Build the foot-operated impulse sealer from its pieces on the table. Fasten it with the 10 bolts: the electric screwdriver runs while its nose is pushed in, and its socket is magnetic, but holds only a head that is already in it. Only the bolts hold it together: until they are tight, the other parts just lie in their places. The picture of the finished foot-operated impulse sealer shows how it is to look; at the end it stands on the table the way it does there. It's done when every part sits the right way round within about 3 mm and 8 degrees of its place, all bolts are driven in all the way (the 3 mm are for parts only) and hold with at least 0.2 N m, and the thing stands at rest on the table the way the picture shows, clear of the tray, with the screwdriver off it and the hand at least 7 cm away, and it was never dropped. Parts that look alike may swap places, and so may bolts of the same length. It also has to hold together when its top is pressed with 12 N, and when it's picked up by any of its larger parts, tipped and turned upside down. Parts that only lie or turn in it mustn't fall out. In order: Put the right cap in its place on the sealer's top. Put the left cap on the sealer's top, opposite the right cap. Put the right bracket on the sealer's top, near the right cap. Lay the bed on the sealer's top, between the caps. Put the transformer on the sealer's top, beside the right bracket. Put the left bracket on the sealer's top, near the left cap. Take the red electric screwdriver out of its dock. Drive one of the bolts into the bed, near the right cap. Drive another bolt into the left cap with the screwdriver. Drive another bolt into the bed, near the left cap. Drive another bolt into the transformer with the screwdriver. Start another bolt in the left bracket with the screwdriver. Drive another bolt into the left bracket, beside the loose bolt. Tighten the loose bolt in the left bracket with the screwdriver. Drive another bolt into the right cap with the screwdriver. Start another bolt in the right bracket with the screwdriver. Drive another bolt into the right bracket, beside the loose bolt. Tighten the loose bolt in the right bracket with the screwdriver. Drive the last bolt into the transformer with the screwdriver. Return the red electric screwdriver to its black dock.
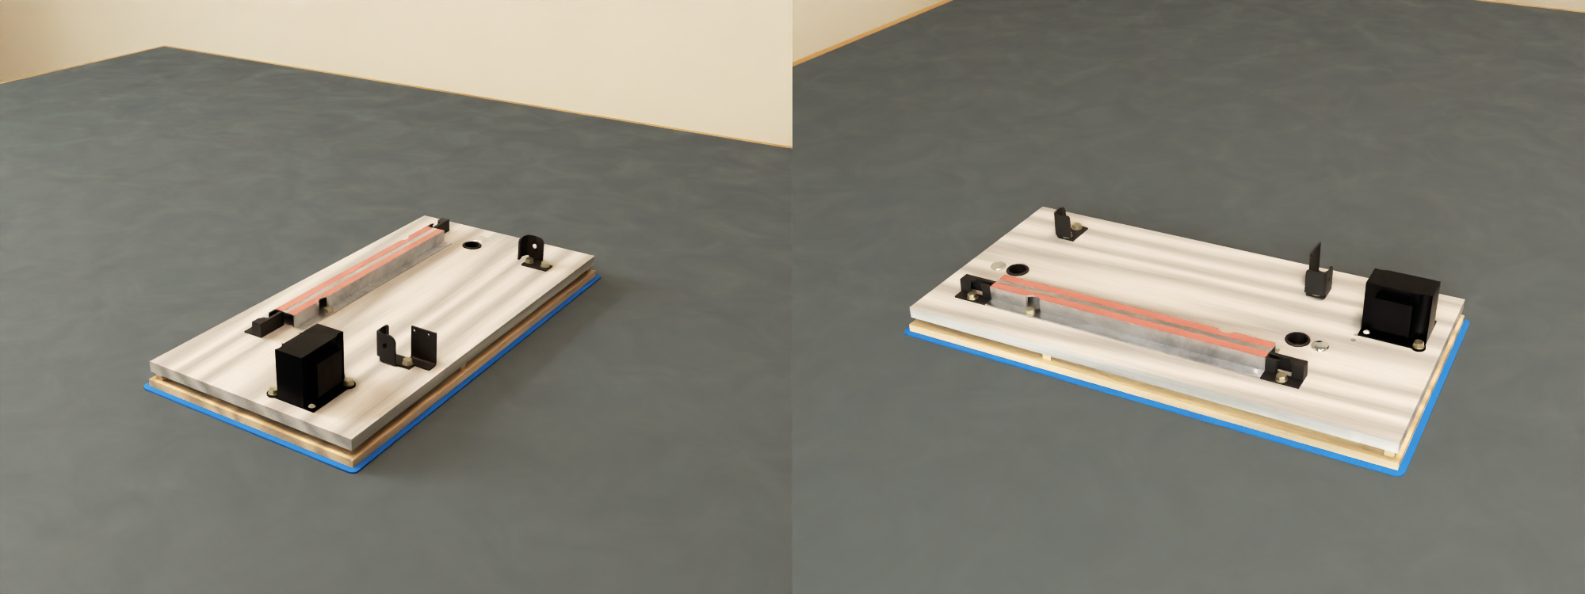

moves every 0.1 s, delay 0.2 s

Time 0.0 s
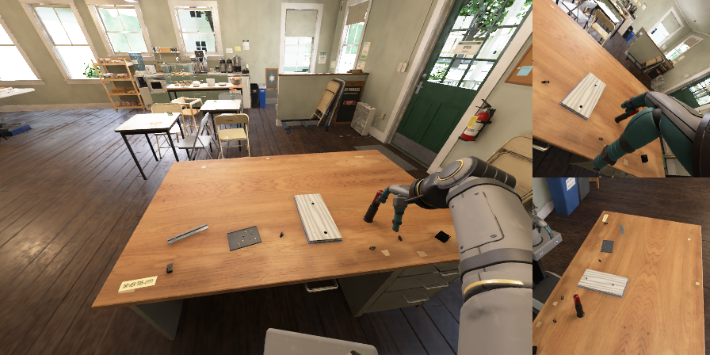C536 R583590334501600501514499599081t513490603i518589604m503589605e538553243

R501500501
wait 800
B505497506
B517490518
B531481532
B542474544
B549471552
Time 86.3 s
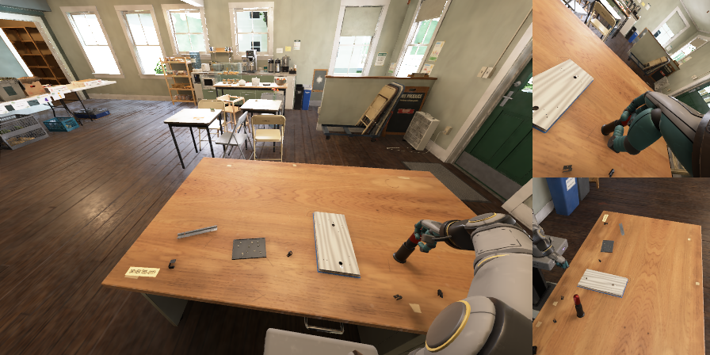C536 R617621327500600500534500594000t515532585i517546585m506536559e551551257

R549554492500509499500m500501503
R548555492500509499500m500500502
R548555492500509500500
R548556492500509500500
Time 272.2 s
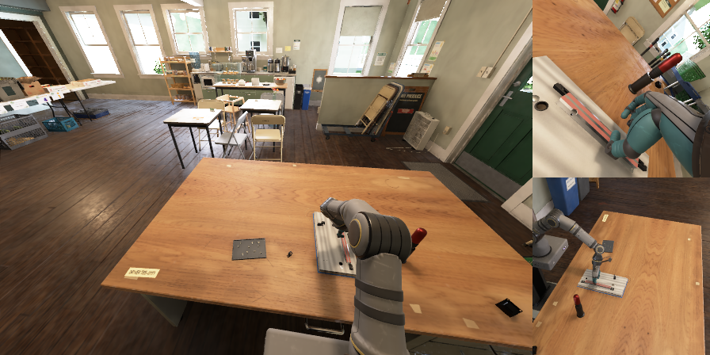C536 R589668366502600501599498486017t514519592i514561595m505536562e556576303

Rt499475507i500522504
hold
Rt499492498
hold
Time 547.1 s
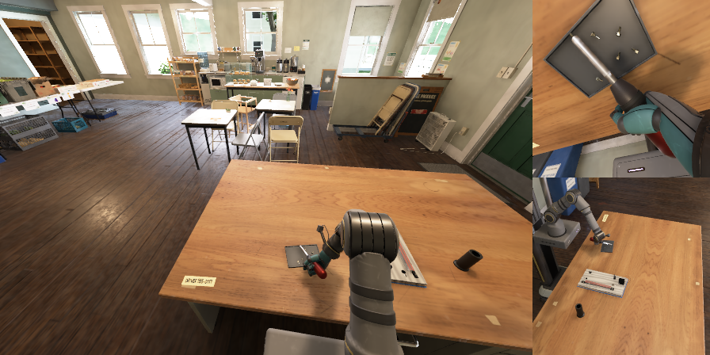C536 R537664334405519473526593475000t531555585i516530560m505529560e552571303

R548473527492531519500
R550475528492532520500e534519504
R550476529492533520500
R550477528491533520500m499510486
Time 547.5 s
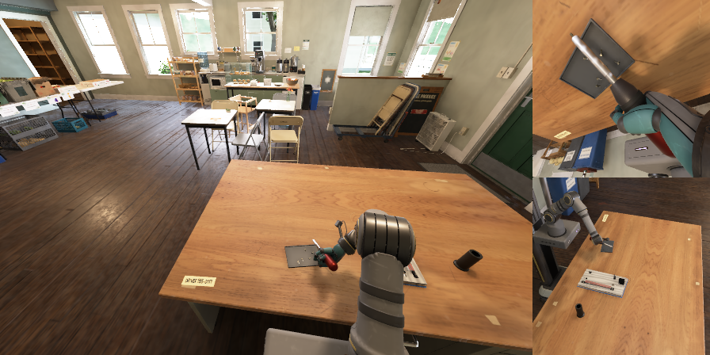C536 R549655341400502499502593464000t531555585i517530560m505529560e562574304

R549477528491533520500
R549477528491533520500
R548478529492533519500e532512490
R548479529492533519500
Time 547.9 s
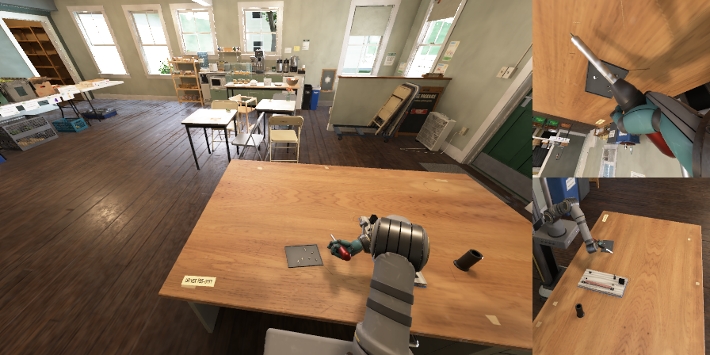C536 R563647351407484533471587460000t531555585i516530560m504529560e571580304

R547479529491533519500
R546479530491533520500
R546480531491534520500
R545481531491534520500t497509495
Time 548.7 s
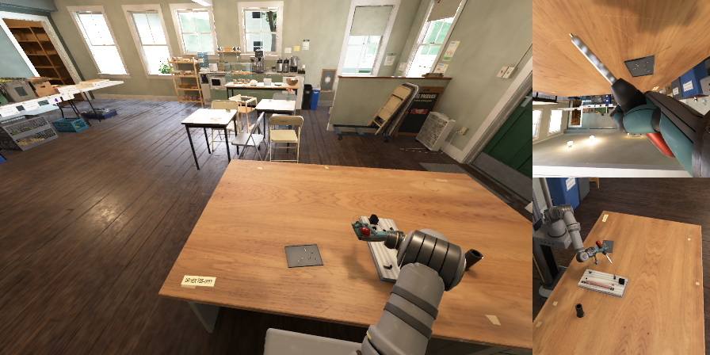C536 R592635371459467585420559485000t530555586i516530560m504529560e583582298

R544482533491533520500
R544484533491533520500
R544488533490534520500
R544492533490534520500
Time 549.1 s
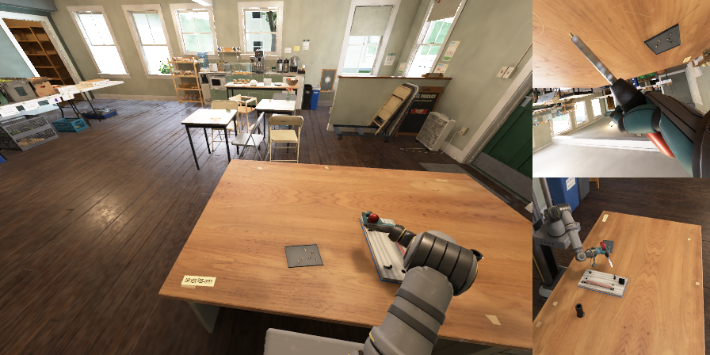C536 R607630381497470595409541510000t530555586i516530560m504529560e583580296

R544495534490534520500i501507482m501511487
R544499534490534520500t498508494
R544501535490534520500
R543505534490533519500
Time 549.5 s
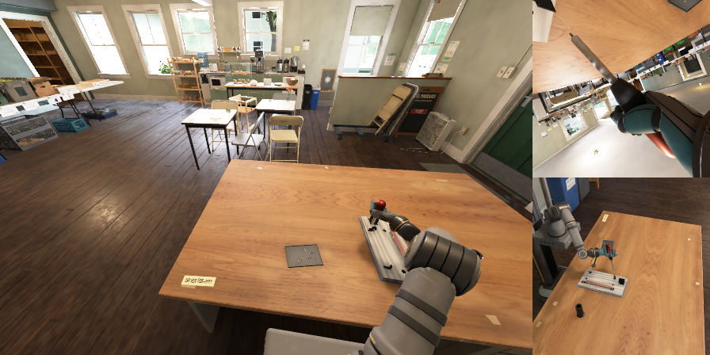C536 R621627391534482592411525538000t530555586i516530560m505529560e582579296

R539509533491531518500
R531516527492525515500
R522524519494518511500i502507482
R512527512496511507500m499510487
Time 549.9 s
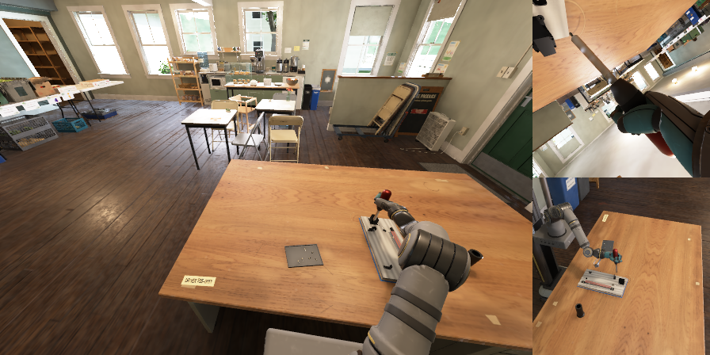C536 R636630400564498577424513563000t530555585i516530560m505529560e581583299

R505526506
R500520503
R499515501
R499508500
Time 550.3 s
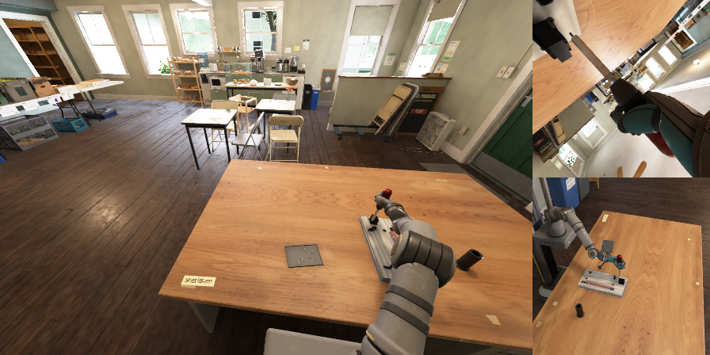C536 R640637404572506569431510572000t531555585i517530560m505529560e582588302

Rt498507496
R500501500500500501500i501507482
hold
hold
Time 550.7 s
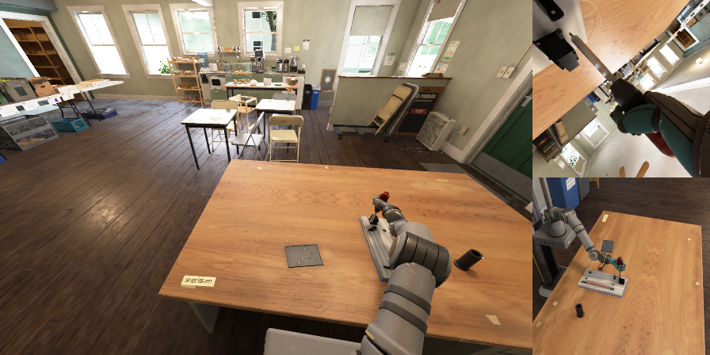C536 R640640404573507568432510572000t531555585i517530560m505529560e582589302

hold
hold
hold
hold
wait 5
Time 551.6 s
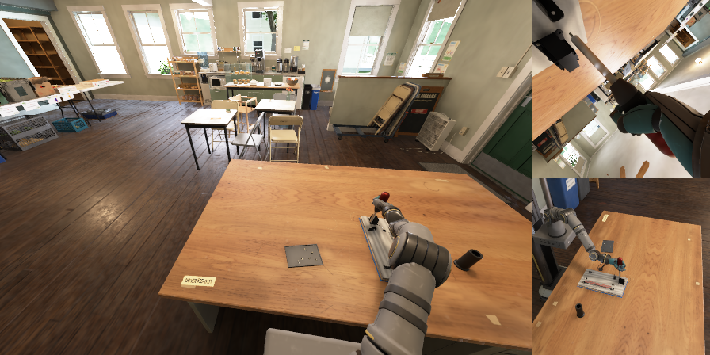C536 R640641404573507568431510572000t531555586i517530560m505529559e582589303

hold
hold
hold
hold
hold
hold
Rm500510486
hold
Rt497507496
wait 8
Rm500511487
hold
Rt498506496
R501499500
R503500500
R505501501
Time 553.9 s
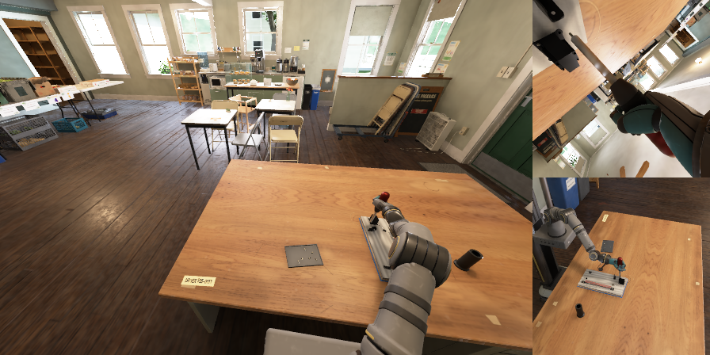C536 R640641404573507568431510572000t531555586i516530560m505529560e582589303

R505503501
R505504501
R504504501
R503503500
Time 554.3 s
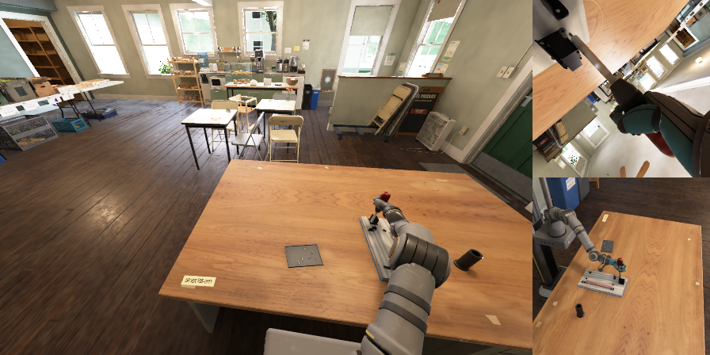C536 R642641404573507568431510572000t531555586i516530560m505529560e583591303

R502503500
hold
R500501500t498507495
hold
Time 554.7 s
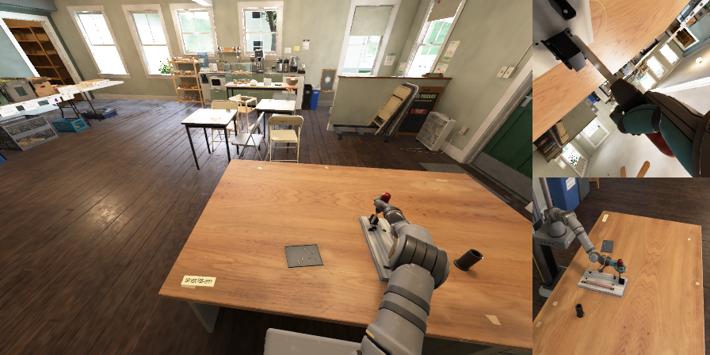C536 R643643405573507568431510572000t531555586i517530560m505529560e584592303

R500500500
hold
R500500500
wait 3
R499500500
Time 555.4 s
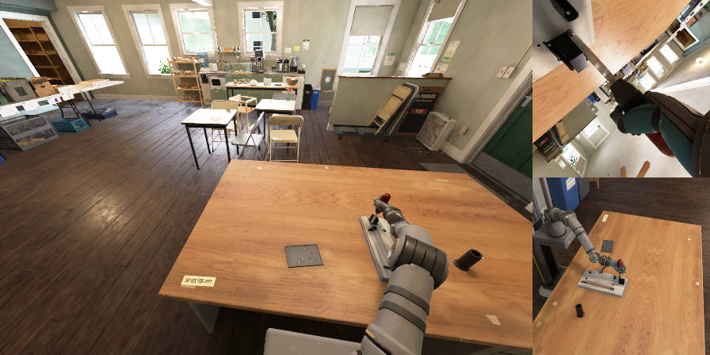C536 R643643405573507568431510572000t531555585i517530560m505529560e584593303

hold
R499501500
hold
R500501499
Rt498507496i501507483
R500501499
R500501500m499511487
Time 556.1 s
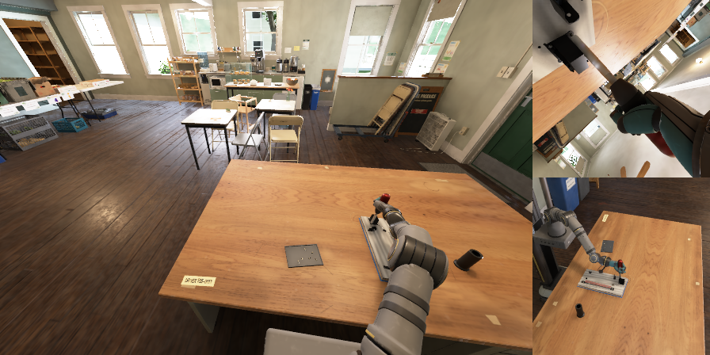C536 R643644405573507568431510572000t531555585i517530560m505529560e584593303

R500501500
hold
hold
hold
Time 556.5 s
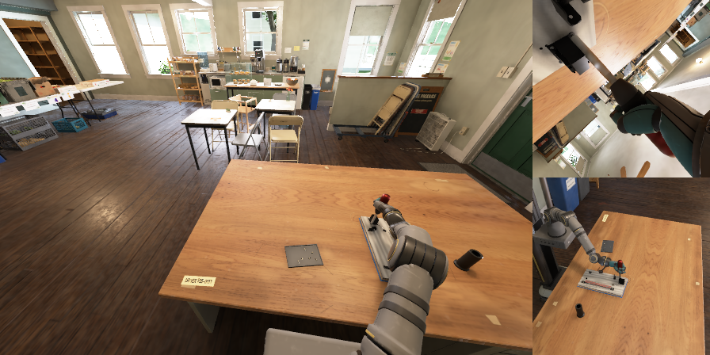C536 R643644405573507568431510572000t531555585i516530560m504529560e584594303

hold
hold
hold
hold
hold
Rm500510487
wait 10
Rm500510487
hold
hold
hold
R500501500
R499502500
R499504500t498508495
R499506500
R500507500
R500507500
R500507500
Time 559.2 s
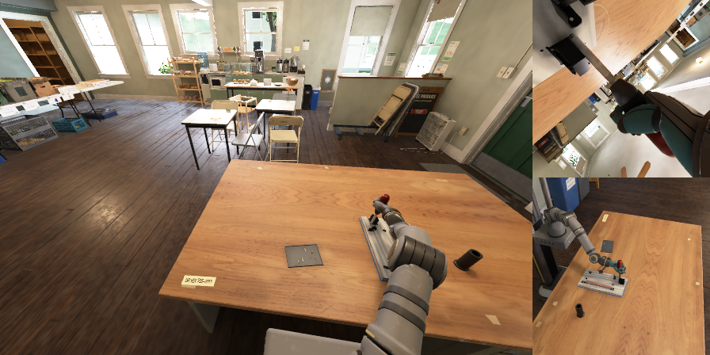C536 R643645405573507568431510572000t531555585i516530560m505529560e584594304

R500507500
hold
R500506500
hold
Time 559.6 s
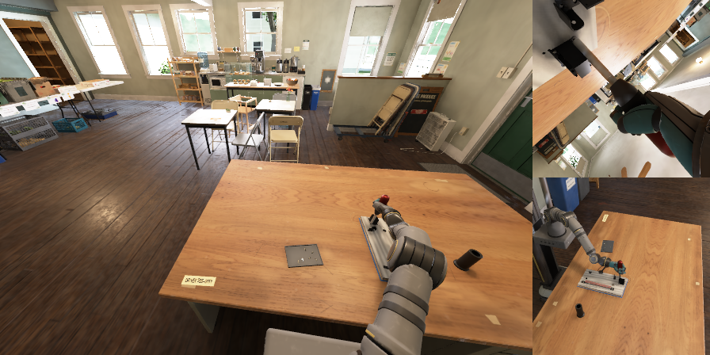C536 R643646405573508568431510572000t531555585i516530560m504529559e584595304

R500506500
Rm501510487
R500506500
hold
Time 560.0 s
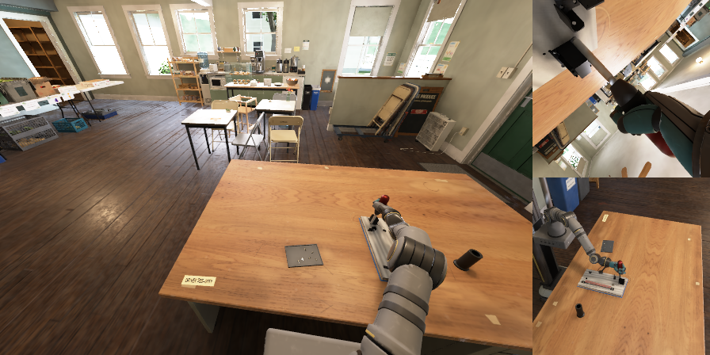C536 R643646405573508568431510572000t531555585i516530560m505529559e585595304

R500506500
hold
hold
Ri502507483
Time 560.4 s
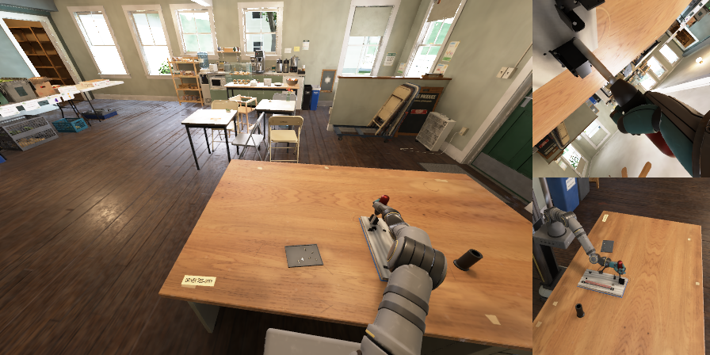C536 R643646405573508568431510572000t531555585i516530560m505529559e585595304

hold
Rm500510487
hold
hold
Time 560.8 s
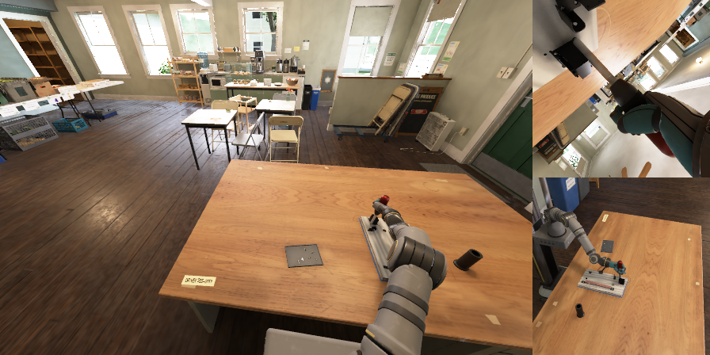C536 R643646405573508568431510572000t531555585i517530560m505529559e585595304

hold
hold
hold
Rt497508495m499510487
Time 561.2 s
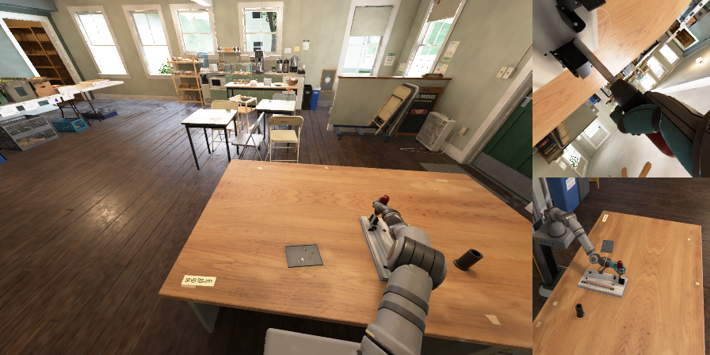C536 R643646405573508568431510572000t531555585i517530560m505529559e585595304

hold
hold
hold
hold
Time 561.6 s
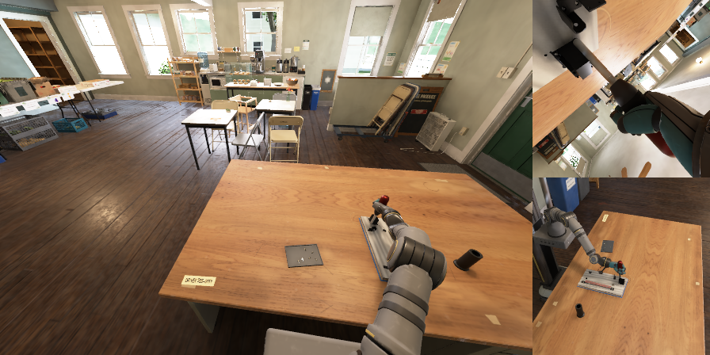C536 R643646405573508568431510572000t530555586i517530560m504529559e585595304

hold
hold
hold
Rm501510486
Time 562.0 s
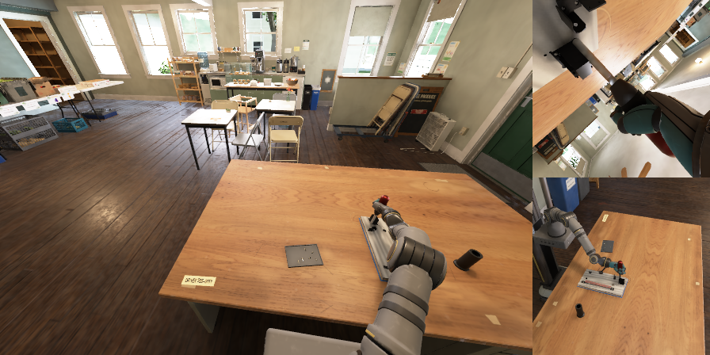C536 R643646405572508569431510572000t530555586i517530560m504529560e585595304

hold
Rt498508495i501507483
hold
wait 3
R500501500
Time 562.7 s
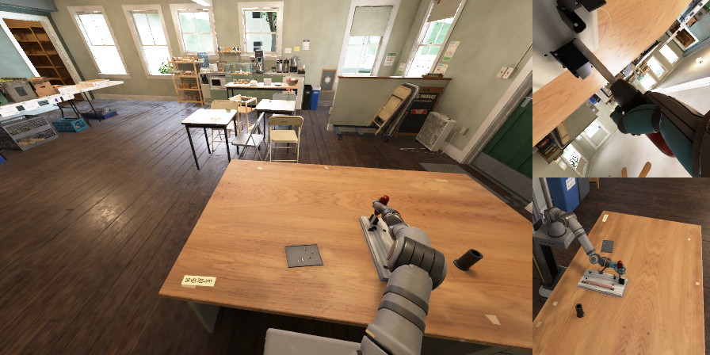C536 R643646405573508568431510572000t530555586i516530560m505528559e585595304

R500498500
R501492500
R501488500e496492500
R500486500m500511487
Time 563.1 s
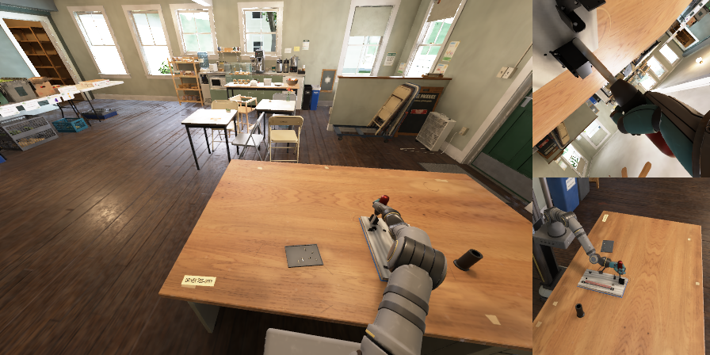C536 R643646405573508568431510572000t530555586i516530560m505528559e584594304

R500484500
R499488499
Rt498508494
hold
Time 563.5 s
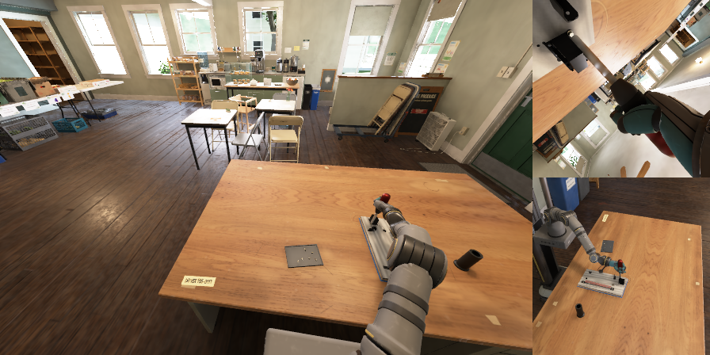C536 R643642405573507568431510572000t530555586i516530560m505529560e583592303

Rm499510487
hold
hold
hold
hold
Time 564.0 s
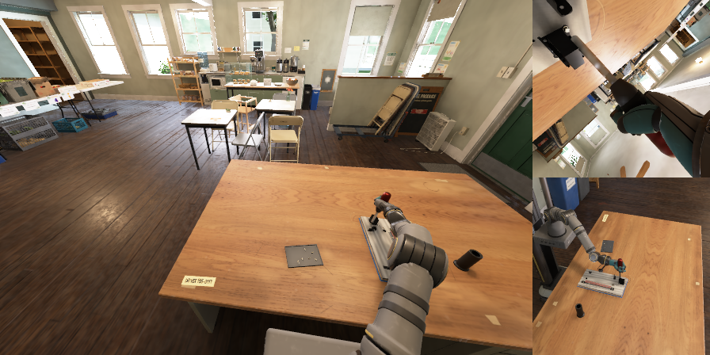C536 R643642405573507568431510572000t530555585i516530560m505529560e583592303

hold
hold
hold
hold
hold
hold
hold
hold
Rm500510487
hold
Rt498508495
hold
hold
hold
hold
hold
hold
hold
hold
hold
hold
Rm501510487
hold
hold
hold
Ri502507482
Rm499510487
hold
Rt498508495
hold
hold
hold
hold
Ri501507483
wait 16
Ri500507482
hold
hold
hold
Rt497509495
hold
Ri501507483
hold
hold
hold
Rt498509494
hold
Ri502507482
hold
hold
hold
hold
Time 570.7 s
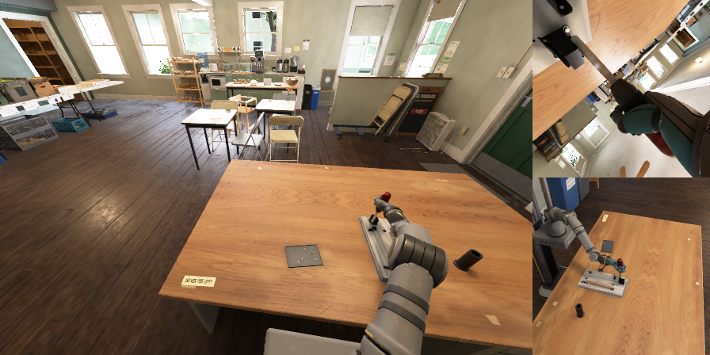C536 R643642405573507568431510572000t531555586i517530560m505529559e583592303

hold
hold
hold
Rm500510486
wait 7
R500497500
R500490500i501507483
R498482498499499500500
R491474494498496498500
R481471488496491495500
R465478479493483491500t498508494
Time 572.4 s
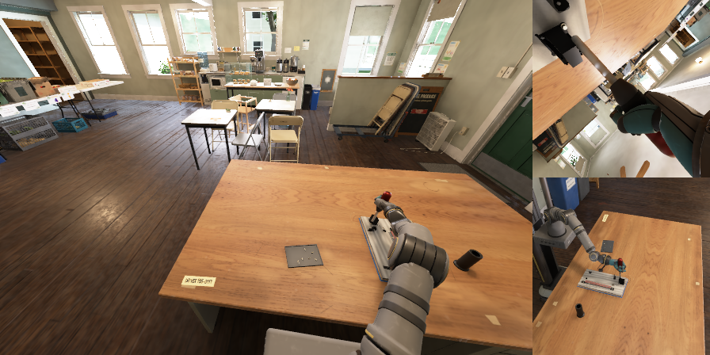C536 R642639405573507568431510572000t531555586i516530560m505529559e582589302

R452487472491477487500
R443496466489472485500
R439502464489470483500m500511487
R438507463488469483500
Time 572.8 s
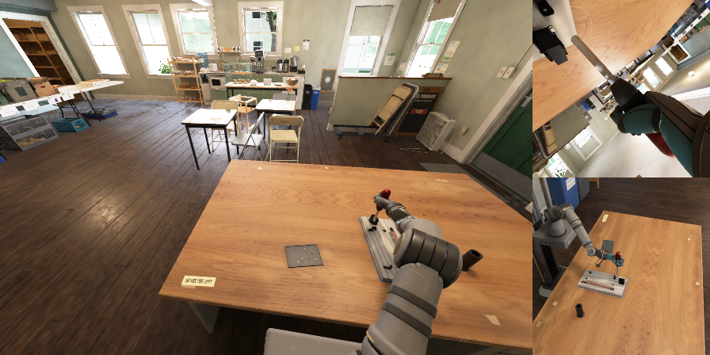C536 R632633399562505579422521559000t531555585i516530560m505529559e579578298

R437510463488469483500e480475488
R437512464488469483500
R437513465488468483500
R438514465488468483500
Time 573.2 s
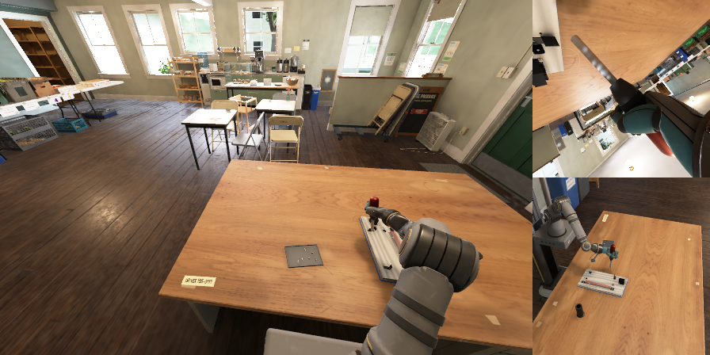C536 R613635389536506593414541531000t531555585i516530560m505529560e573570293

R438515465488468483500
R438515465488469483500
R439515466488469483500
R439516466488469483500
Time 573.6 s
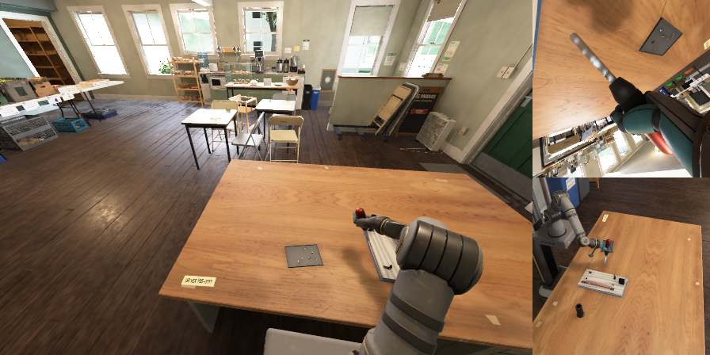C536 R594639379508513599418558499000t531555585i516530560m505529559e568564290

R439517467488469482500t498507496
R438518467488469482500
R438518468488469482500
R437519468488469483500
